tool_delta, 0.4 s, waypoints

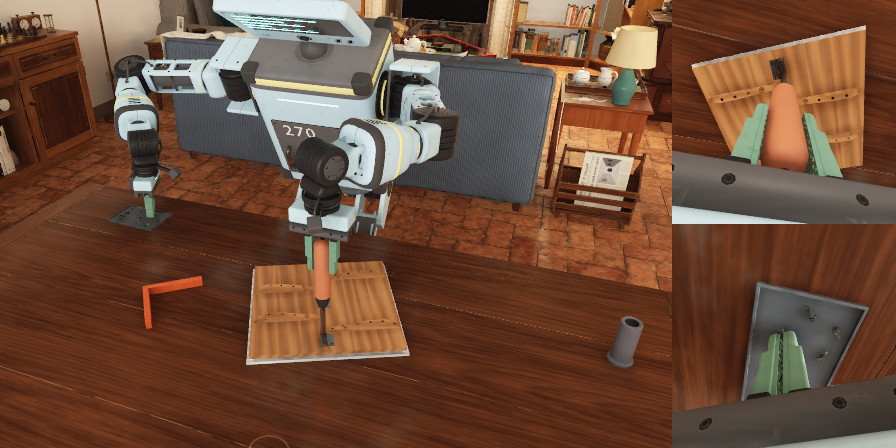R -517 766 1406, -5 100 0, 7 0 -100, 2. L -22 591 886, 0 100 0, -94 0 34, 32. Base. Camera 784, 0 50 87, 100 -1 0

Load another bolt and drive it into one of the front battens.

R512514479497505504499 L489514473496500508469 B500500500
